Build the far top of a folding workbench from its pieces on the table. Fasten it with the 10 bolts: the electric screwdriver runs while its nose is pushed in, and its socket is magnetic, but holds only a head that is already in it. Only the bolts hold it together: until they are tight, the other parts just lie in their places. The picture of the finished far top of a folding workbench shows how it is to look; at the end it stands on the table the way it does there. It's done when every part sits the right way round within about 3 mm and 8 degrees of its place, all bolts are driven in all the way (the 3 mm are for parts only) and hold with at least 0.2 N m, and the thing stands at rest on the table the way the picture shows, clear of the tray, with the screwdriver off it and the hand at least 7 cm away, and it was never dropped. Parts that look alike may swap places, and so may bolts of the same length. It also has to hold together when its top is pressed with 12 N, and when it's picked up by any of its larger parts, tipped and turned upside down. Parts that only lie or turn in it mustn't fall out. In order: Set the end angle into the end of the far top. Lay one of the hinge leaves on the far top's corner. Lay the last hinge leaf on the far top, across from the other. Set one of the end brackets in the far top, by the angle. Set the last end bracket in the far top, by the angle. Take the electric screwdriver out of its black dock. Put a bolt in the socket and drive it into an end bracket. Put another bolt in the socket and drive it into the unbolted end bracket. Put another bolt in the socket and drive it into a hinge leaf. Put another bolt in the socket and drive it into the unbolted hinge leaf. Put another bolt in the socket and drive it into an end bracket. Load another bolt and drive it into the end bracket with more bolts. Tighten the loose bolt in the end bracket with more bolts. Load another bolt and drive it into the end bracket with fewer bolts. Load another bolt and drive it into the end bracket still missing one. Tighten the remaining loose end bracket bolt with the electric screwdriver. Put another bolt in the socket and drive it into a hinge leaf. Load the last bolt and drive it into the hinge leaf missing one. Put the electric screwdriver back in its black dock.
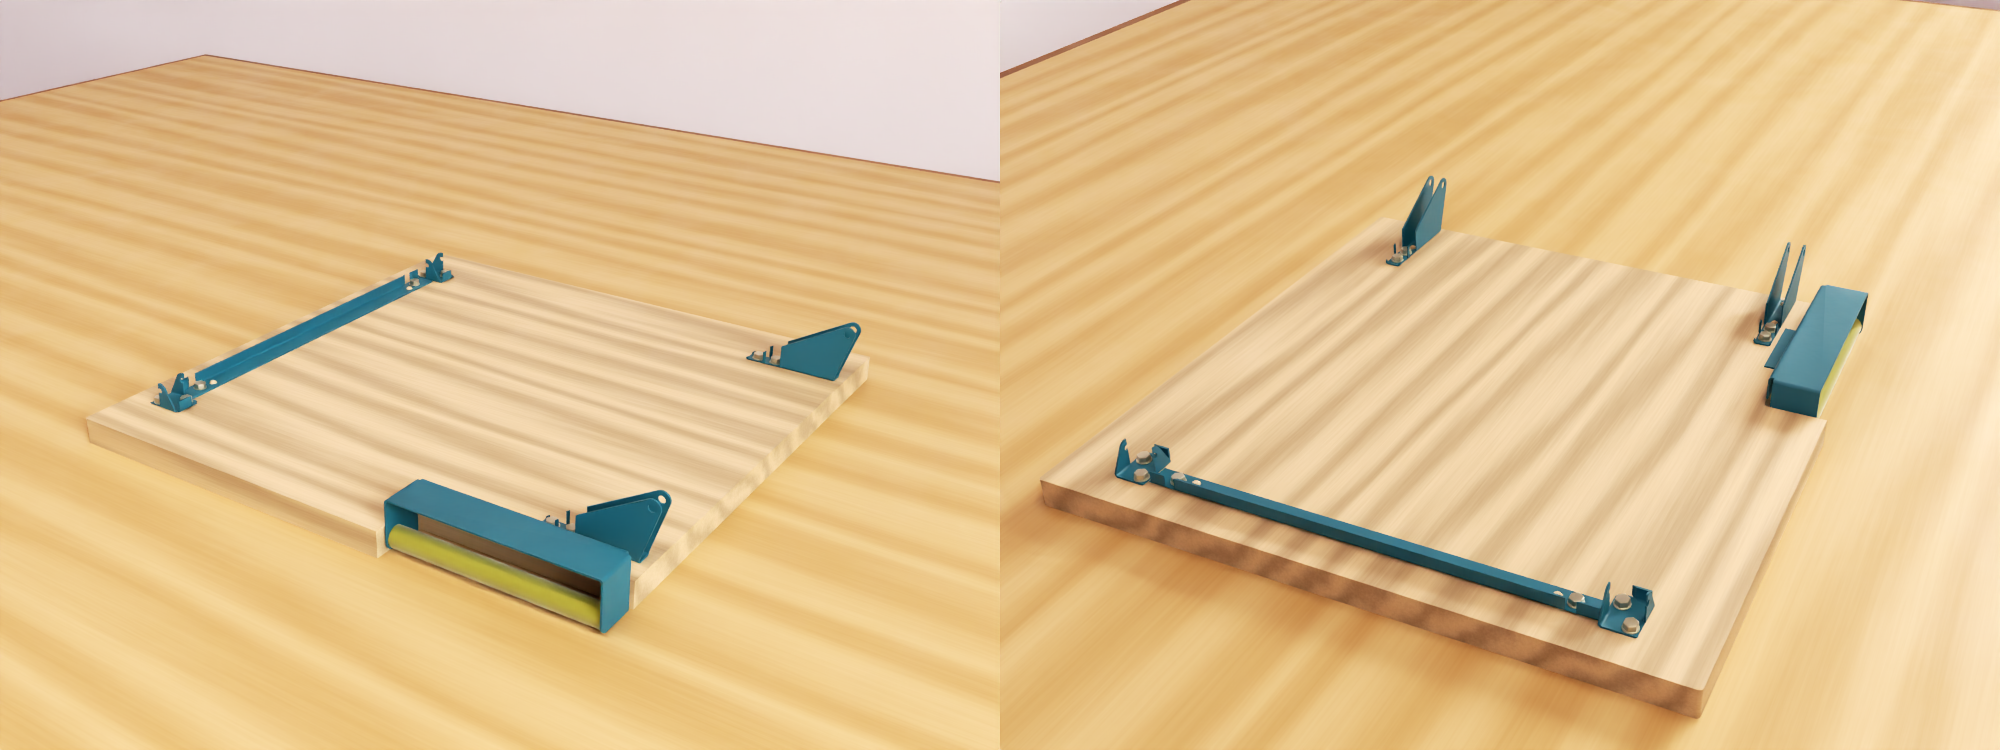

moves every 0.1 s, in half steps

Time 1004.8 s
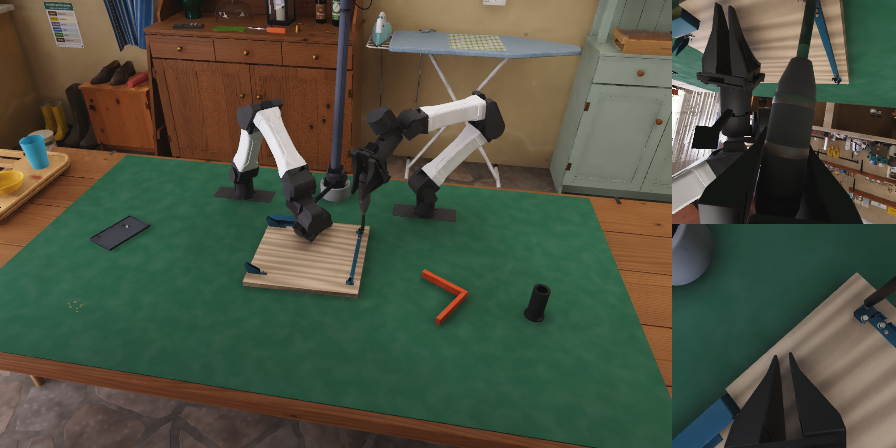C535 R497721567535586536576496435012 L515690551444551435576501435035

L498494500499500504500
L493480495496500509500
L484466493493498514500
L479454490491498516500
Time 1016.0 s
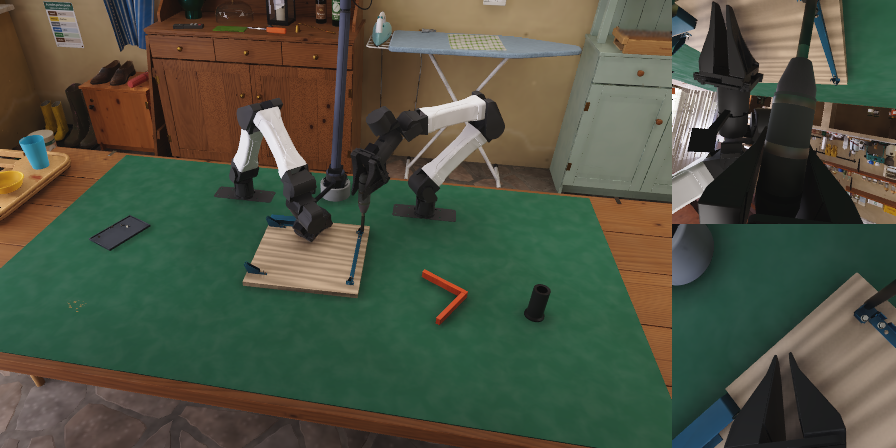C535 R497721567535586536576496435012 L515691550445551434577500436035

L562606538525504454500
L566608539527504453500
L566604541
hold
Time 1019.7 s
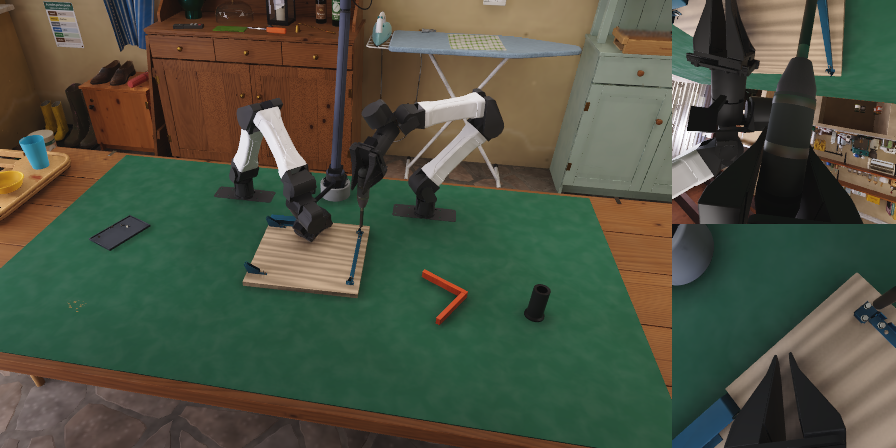C535 R497721567535586536576496435012 L515685550450549429582502443035

hold
hold
hold
hold
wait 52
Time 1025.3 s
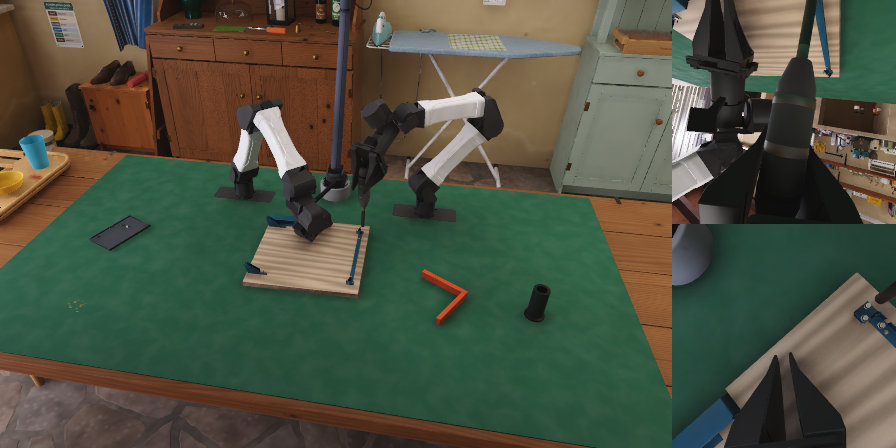C535 R497721567535586536576496435012 L515685550451550429582501443035

hold
hold
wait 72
R479548498 L486462491
R484536500497498513500 L485456489
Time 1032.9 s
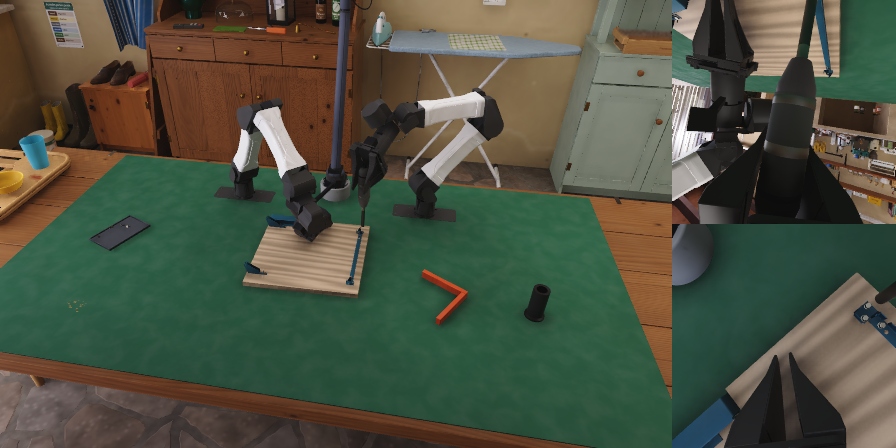C535 R497721567535586536576496435012 L516685550451550429582501443035

R492522502500500508500 L485446487493496514500
R498508500499500504500 L481426488
R502494500498500500500 L473406488
R502484500 L460388484
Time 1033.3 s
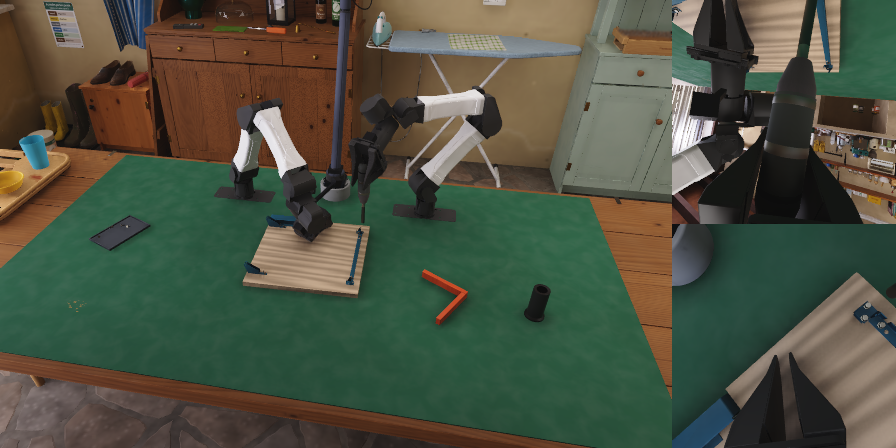C535 R497720568536586537576496435012 L515680550452551429583500444035

R502472498 L443378482
R495456489495498497500 L426376479
R487446480491498496500 L415378478494496518500
R466452465484492493500 L407384477
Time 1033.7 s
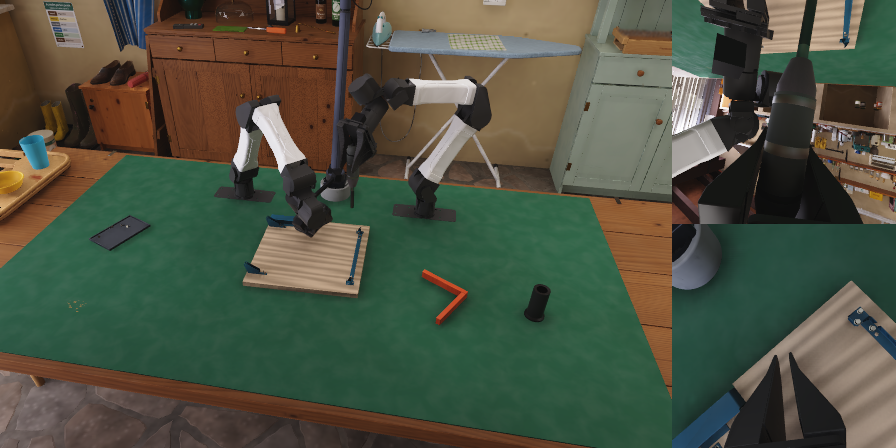C535 R496715567536586536577495436012 L506665548452550428583500444035

R443466445478488493500 L401388479
R419482432472484492500 L395396478495496515500
R406490426467480491500 L391402481
R399494430466478493500 L391412481495496515500
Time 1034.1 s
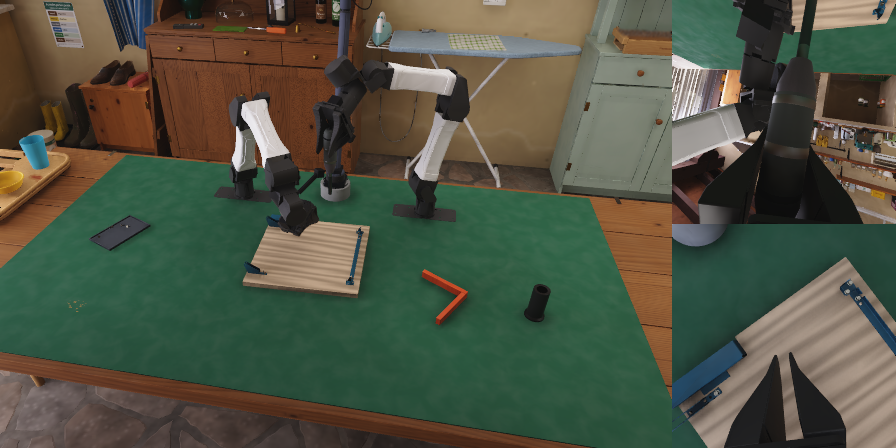C535 R484711557537589527581483444012 L490653545452550428584501445035

R395494433464476494500 L394422484
R390494438465476498500 L411434487493496516500
R385494443467476499500 L432446490
R382494448468478503500 L459454493
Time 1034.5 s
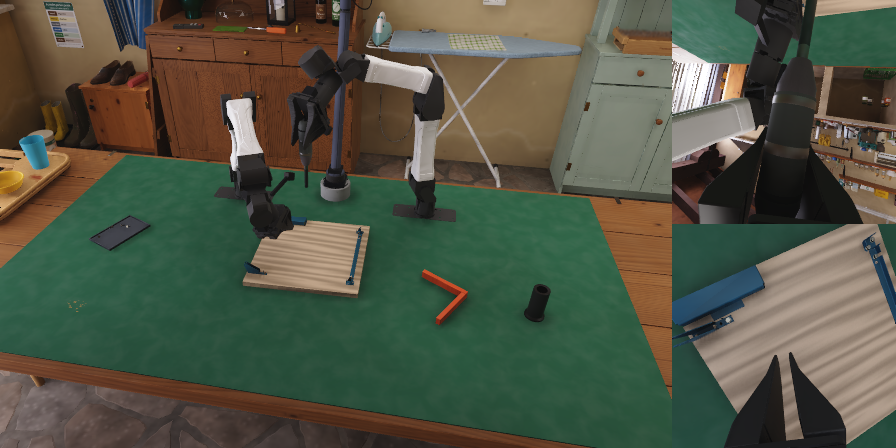C535 R465711546537592514587471461012 L475647544452550428584501446035

R379496453470478504500 L478458493
R377494461471476506500
R374494466471476508500
R372494475474476510500
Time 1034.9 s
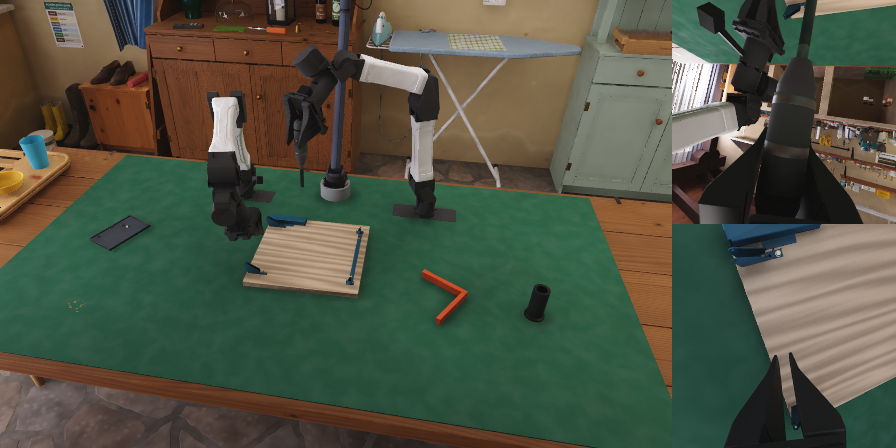C535 R444711539532595502593469479012 L473647544452550428584501446035

R371494481476476511500
R370496486478476513500
R369494492481476514500
R370494498483478516500
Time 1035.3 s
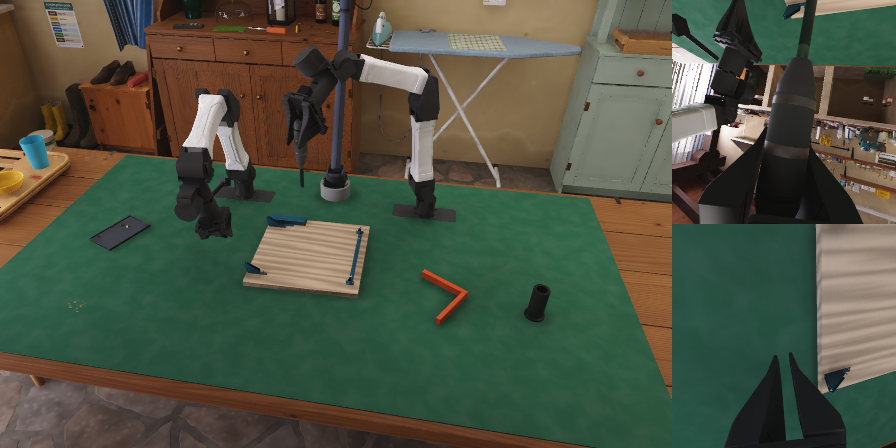C535 R422711536526596494596474496012 L473647544452550428584501446035

R370494504485476518500
R373498509489476517500
R374500515491476516500
R374500522493476516500
